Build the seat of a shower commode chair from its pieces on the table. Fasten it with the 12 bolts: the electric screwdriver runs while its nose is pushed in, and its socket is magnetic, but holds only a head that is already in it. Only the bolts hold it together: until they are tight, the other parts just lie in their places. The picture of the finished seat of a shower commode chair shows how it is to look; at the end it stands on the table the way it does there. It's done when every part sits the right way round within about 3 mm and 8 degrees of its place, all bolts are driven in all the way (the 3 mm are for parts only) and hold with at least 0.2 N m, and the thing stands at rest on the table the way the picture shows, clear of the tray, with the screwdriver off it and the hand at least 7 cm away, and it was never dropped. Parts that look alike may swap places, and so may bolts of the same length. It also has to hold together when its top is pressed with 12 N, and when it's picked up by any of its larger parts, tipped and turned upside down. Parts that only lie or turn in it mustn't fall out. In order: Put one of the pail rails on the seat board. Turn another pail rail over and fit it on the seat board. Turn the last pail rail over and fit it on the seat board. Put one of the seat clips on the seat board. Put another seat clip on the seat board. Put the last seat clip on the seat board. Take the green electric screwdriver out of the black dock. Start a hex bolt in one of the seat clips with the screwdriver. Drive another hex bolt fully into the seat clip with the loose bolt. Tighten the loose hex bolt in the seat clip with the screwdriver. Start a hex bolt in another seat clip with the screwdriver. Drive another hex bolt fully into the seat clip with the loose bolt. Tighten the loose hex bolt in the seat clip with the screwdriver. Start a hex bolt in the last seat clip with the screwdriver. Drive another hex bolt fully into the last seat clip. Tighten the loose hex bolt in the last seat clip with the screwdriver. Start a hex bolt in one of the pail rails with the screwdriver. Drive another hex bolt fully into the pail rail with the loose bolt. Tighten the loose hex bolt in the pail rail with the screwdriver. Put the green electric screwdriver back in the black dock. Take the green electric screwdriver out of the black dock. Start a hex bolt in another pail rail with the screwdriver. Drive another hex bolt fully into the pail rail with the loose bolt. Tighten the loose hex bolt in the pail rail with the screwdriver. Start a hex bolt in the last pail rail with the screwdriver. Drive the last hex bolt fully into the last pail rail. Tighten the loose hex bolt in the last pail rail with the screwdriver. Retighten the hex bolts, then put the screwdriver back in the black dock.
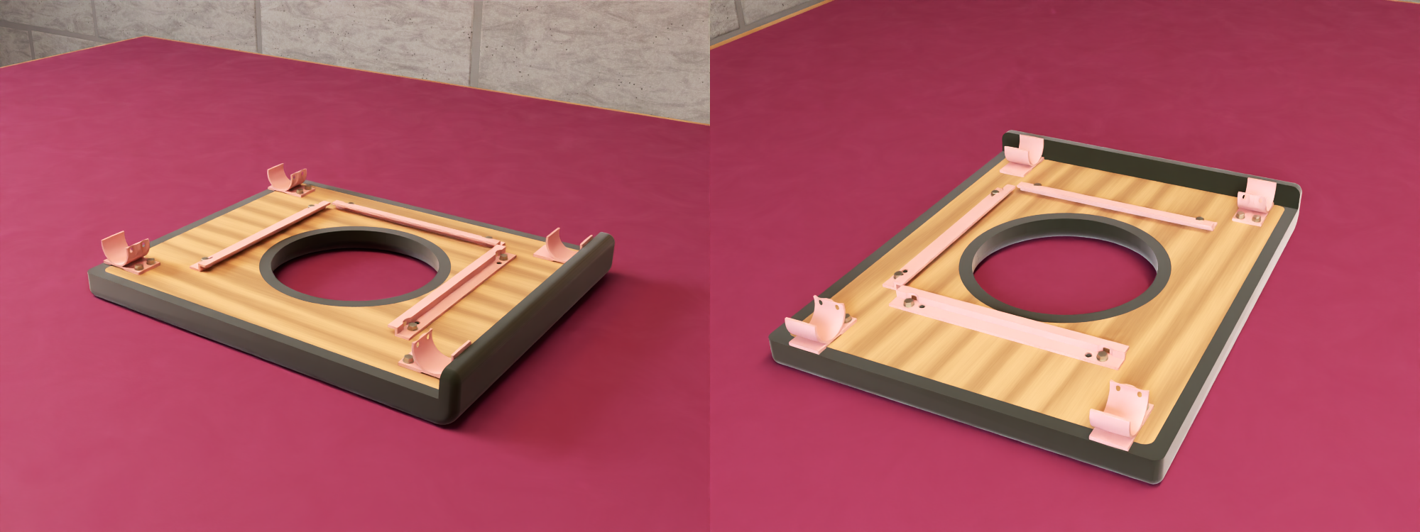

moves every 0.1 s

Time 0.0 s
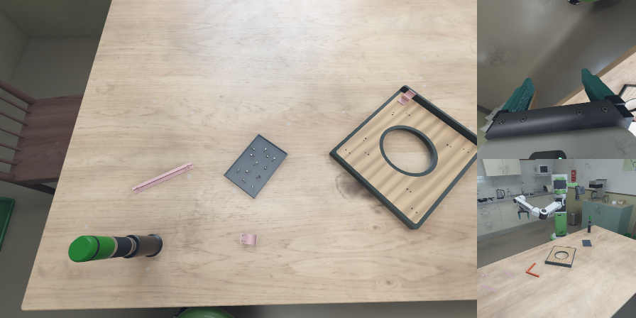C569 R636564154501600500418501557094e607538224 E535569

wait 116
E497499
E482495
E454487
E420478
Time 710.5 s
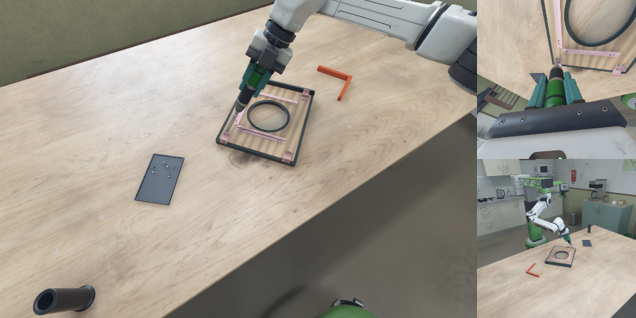C559 R508598360457588479589538474031e595546318 E469559

R499488500500500501500
R497483498502500497500
R492480495504500491500
R484481492506500484500
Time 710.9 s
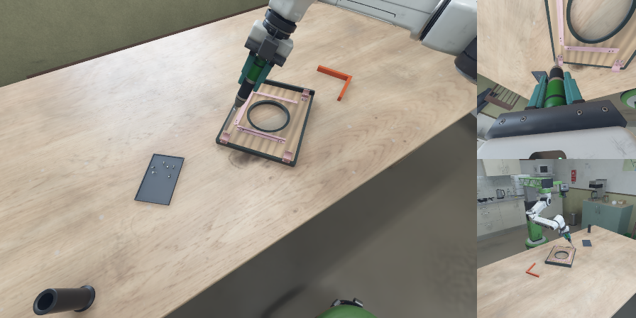C559 R507592359461590481590534474031e594541319 E469559

R478484490508499479500
R475486487508499477500
R479489488508499480500
R485493492506500486500
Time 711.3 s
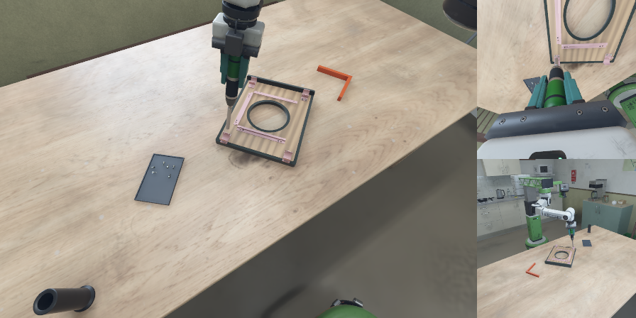C559 R497587355491599492597507478031e577524326 E469559

R493496496503500493500
hold
hold
R500499500500500500500
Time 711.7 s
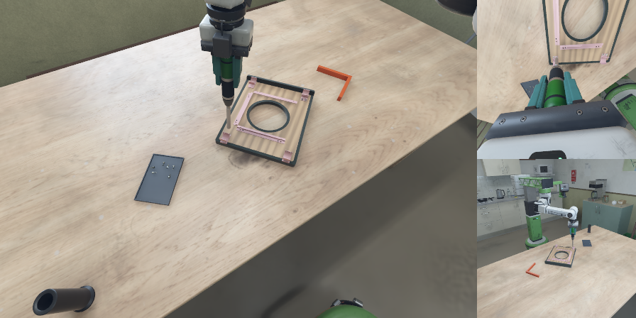C559 R495586354497600495598502478031e573521327 E469559

hold
hold
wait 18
R500499499
R500501499
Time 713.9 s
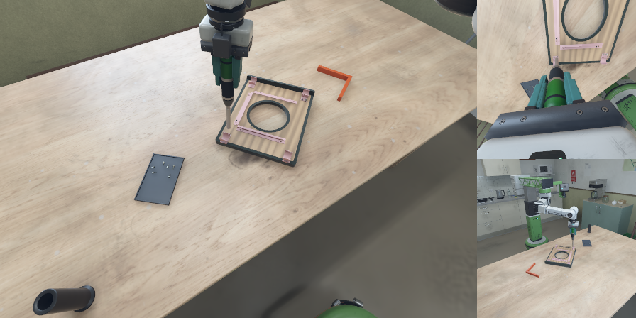C559 R495586354497600495598502478031e573521327 E469559

R501502499
R501503500
R500504500
R500504500
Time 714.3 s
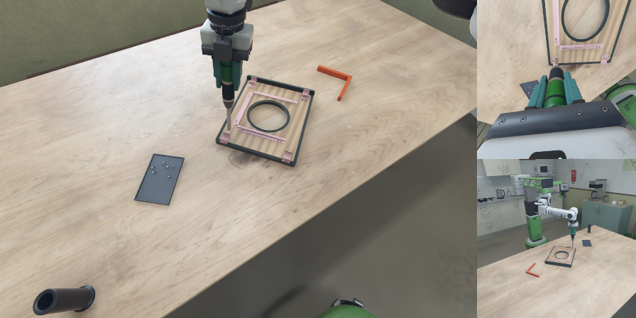C559 R495588354497600495598501478031e573522327 E469559

R500504499
R500504499
R500504500
R500503500
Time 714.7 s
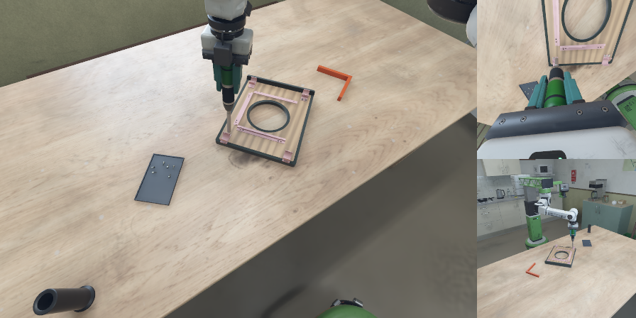C559 R495590354497600495598502478031e573524327 E469559

R501502499
R500501499
R500501499
R500502499
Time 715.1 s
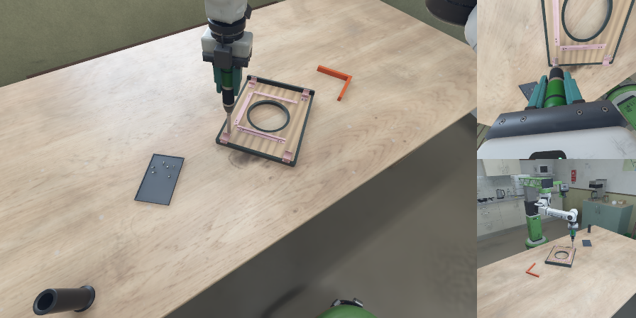C559 R495592353497600495598502478031e573524327 E469559

R500502499
R500503499
R500504499
R500504499
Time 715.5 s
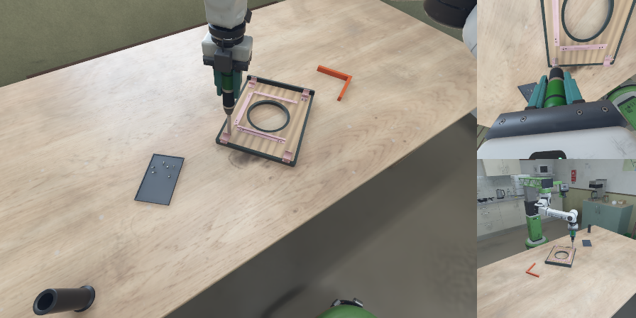C559 R495593353497600495598501478031e573525327 E469559

R500503500
R500504500
hold
hold
